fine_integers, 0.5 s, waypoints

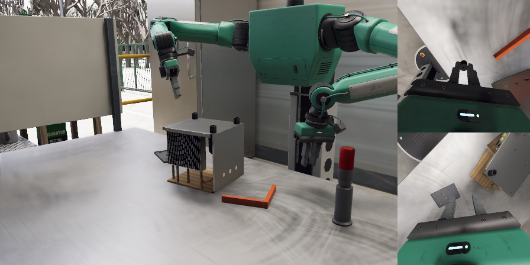R 504 -205 259, 1 35 -94, 52 80 30, 41. L 402 303 81, 1 -15 -99, 87 -49 8, 18. Camera 1343 864 438, -64 -73 -24, -75 67 -3
50378,-20481,25938,-8187,-28942,-5213,4055,40170,30287,8135,26018,15010,-1032,1848

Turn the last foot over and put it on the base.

49230,-12054,28986,-7194,-25899,-11716,3755,43087,21397,17969,21407,12404,-4675,0
